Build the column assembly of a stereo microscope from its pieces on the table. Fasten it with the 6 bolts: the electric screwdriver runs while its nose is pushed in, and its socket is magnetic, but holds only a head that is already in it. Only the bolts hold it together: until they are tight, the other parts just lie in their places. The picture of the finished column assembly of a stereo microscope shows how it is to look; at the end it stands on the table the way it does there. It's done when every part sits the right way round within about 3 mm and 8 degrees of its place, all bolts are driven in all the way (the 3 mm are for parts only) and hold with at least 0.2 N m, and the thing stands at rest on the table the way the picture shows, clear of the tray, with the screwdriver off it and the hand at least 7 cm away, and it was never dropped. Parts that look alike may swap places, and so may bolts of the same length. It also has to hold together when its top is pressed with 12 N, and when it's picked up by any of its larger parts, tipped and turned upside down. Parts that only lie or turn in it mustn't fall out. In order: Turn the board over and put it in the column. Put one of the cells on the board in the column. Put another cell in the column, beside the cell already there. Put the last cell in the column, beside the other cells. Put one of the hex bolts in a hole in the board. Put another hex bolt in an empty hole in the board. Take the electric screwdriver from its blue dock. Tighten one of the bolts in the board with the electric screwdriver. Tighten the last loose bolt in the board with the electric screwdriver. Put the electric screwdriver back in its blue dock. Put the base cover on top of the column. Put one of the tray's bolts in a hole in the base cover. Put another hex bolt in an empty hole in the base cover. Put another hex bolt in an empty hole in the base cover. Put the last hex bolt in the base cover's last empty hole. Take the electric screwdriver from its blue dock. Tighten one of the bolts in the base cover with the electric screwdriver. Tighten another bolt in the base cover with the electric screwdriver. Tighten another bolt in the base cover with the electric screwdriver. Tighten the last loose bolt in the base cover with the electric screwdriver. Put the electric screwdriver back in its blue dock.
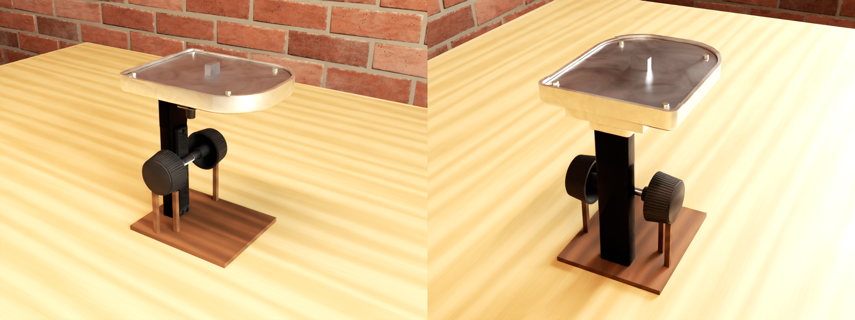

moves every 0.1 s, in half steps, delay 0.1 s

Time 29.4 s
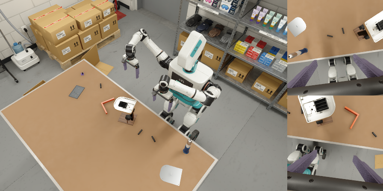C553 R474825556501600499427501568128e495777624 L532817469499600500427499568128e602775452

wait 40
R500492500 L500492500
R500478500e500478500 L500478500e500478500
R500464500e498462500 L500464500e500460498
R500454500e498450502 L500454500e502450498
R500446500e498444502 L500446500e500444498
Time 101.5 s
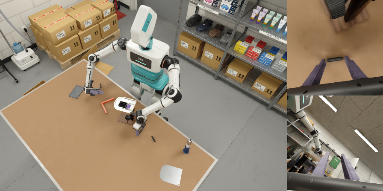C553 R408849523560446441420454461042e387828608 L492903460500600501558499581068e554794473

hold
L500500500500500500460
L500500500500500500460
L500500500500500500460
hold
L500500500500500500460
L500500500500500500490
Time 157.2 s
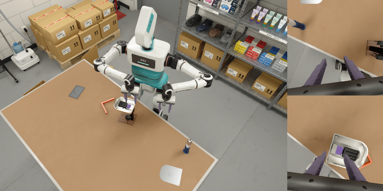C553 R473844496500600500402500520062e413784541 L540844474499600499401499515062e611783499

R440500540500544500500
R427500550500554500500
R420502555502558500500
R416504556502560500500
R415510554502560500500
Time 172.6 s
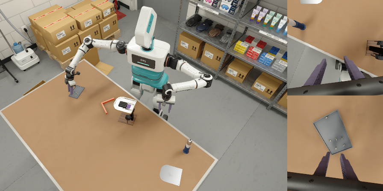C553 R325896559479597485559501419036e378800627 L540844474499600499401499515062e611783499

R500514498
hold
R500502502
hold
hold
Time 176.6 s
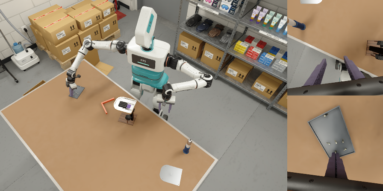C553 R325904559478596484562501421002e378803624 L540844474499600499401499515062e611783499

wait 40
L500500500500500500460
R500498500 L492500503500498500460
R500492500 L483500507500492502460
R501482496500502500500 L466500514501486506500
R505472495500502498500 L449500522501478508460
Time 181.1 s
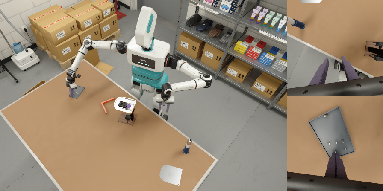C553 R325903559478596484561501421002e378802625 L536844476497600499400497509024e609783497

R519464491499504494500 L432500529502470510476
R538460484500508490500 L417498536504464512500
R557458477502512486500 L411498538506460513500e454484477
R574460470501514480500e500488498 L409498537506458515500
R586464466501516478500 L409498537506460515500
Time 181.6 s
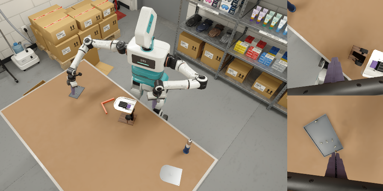C553 R335893554485598486555496417002e378800627 L517844484488599500403488479000e600780492

R594466465502518477500 L407500541508460515500
R596470465504520475500 L405502541508460515500
R592468465504520475500 L401498540508460515500
R590466466504518475500 L401498538510460515500
R590464466504518477500 L402498536512460514500
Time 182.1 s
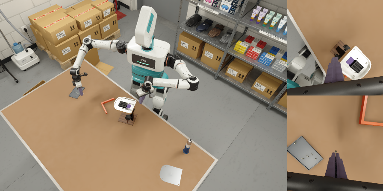C553 R360884545504599489538488408002e378799624 L491844496476597501420480444000e583777486

R590462466506518477500e494494473 L404500535515460516500
R589460464506518477500 L404502535515460516500
R589460464506518477500 L406504535514460514500e431496501
R592464465508518476500e496498464 L407504539516462514500
R592462465509518478500 L407504539516462514500e430500505
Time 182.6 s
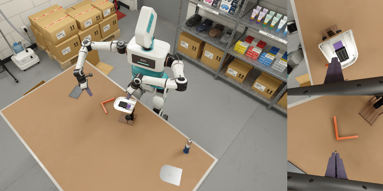C553 R388872534525596493517488402002e376799615 L462845507463593503452483414000e559775484

R591462461509518478500e497492456 L407506537517462516500
R593464463511518478500 L408508535518464513500
R593456461511518478500 L410504532518466513500
R586464468511516480500 L422514531516470512500
R573466472509514482500 L435518524512476510500
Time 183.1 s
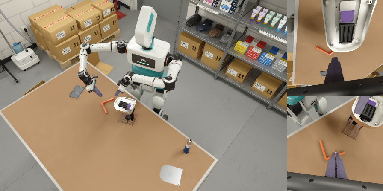C553 R412861524542590496498497400002e376798602 L438847517452588504484495401000e540778487

R558474481506510485500 L452522516507484507500
R539484488504506489500 L469524507505492503500
R521492493 L482522501
R508498497502502498500 L488516500
L494508501
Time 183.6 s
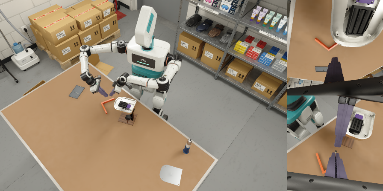C553 R422857521549587497493501400002e376798598 L430852520450586504492499400000e533781489

R500500500 L498504500
hold
hold
hold
hold
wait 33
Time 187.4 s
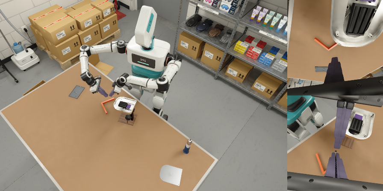C553 R422857521549587497492501400002e376798598 L430853520449586504492499400000e532782489

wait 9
L498500500
L496500501
L494502501
L492502501
L490502502
L492504503
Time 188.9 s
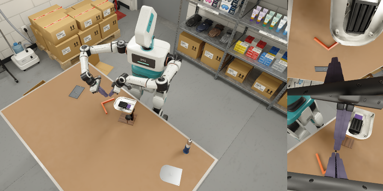C553 R422857521549587497492501400002e376798598 L428853520449586504492499400000e531782490

L494504503
L496504501
L496504501
L496506501
L496506501
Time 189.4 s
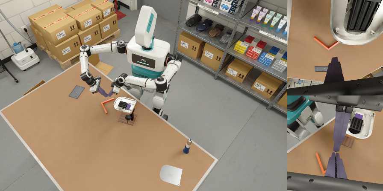C553 R421858521549587498492502400002e376798598 L427854521449586504492499400000e530783490

hold
L498506500
hold
hold
L496504501
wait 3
L498504500500500500514
L498504500500500500511
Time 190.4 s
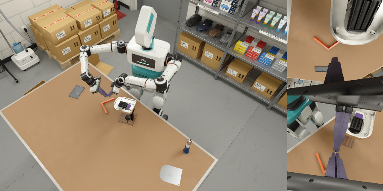C553 R421858521549587498492502400002e376798598 L427854521449586504492499400000e530783490

hold
hold
hold
hold
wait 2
L501502504
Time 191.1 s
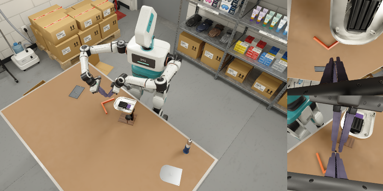C553 R421858521549587498492502400002e376798598 L427854520449586503492499400011e530783490

hold
hold
L500498498
hold
hold
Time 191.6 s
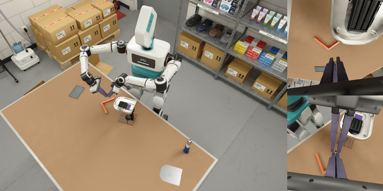C553 R422857521550587497492501400002e376798598 L427854521449586504492499400011e530783490

L500498500
hold
L502498500
hold
hold
L500500500500500500489
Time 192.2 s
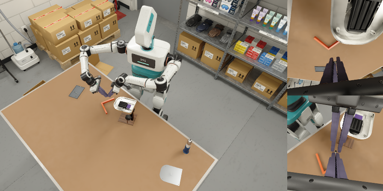C553 R422857521549587497492501400002e376798598 L427854521449586504492499400011e530783490

hold
hold
hold
hold
hold
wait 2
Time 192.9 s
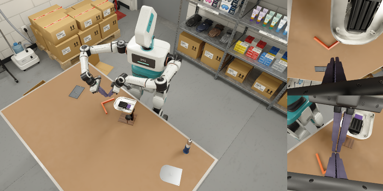C553 R422857521549587497493501400001e376798598 L427854521449586504492499400005e530783490

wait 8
R500500500500500500514
R500500500500500500511
hold
hold
hold
hold
hold
hold
hold
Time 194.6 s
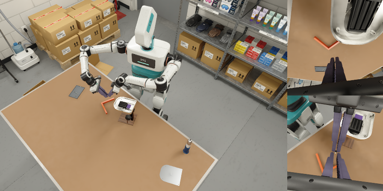C553 R422857521549587497493501400012e376798598 L427854521449586504492499400005e530783490

hold
R498500500
R494498501 L502496500
R486496500 L506492499
R476496502498500502500 L512488496
R465498508499500504524 L519482491499502496500
R448506514499498508500 L532476483498504490500
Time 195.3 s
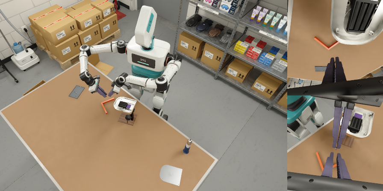C553 R418857521549587497493501400012e376798599 L429852520450586503492499400005e532781489

R432514519500498512500 L544470471496506485500
R421526527499496518500 L556466459492508477500
R414534532498494523500 L565466451494510473500
R411538538498494525500 L573472448493512469500
R411542540500494524500 L576480443493514469500
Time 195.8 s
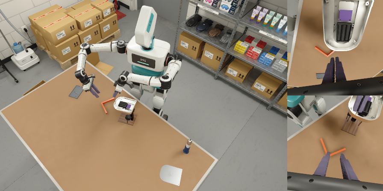C553 R397863528535594497496498400036e376798607 L443844510466594502484496401005e539774488

R412542542500494526500 L578494441495514468500
R410542543498494527500 L576506441495512468500
R408540543498494527500 L569520449495512470500
R406538543500494526500 L556528457496510476500
R409540539500496526500 L544528469497506482500
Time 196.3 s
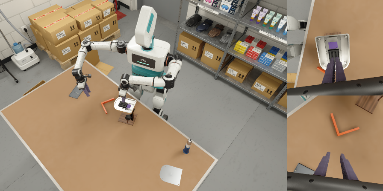C553 R373874540512599497503497400036e376798617 L463844495493600500471498404005e542774487

R411540536500496526500 L529522479498504488500
R409538541500494526500 L515516490
R409536541500494526500 L503512495
R413538538500494526500
R418538533500494524500
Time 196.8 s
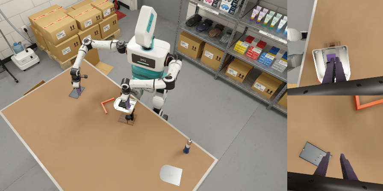C553 R350884550491600498508499400036e377799622 L468849491500600499468499405005e543775487

R432540529501496520500
R449542522501496516500
R466540514500498512500
R479534507
R492524503e498500490
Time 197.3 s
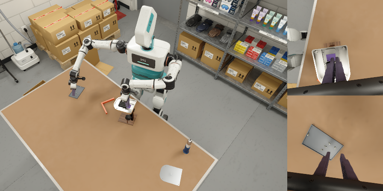C553 R333895557474597498512501401036e378800624 L468849491500600499468499405005e543775487

R498514500
R500506498
hold
R500500500
hold
